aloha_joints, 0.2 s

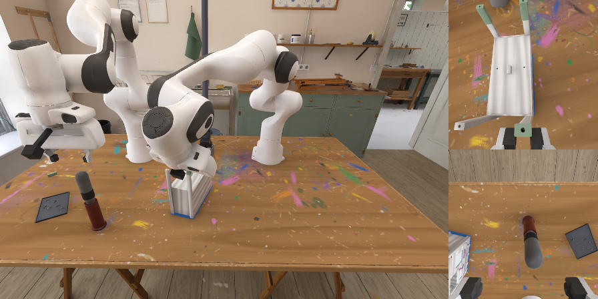R joints 4 2 0 121 0 57 5, 607 -315 303, 0 0 -100, 0 -100 0, 80. L joints 17 39 22 80 6 97 -162, 528 -9 225, -62 7 -78, 28 95 -13, 13. Camera 1107 108 591, -89 0 -45, -1 100 1
[0.292, 0.678, 0.376, 1.395, 0.098, 1.692, -2.824, 0.17, 0.077, 0.031, 0.004, 2.107, -0.001, 1.003, 0.081, 1.00]

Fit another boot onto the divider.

[0.335, 0.783, 0.362, 1.228, 0.070, 1.844, -2.768, 0.00, 0.077, 0.031, 0.003, 2.107, 0.000, 1.004, 0.081, 1.00]
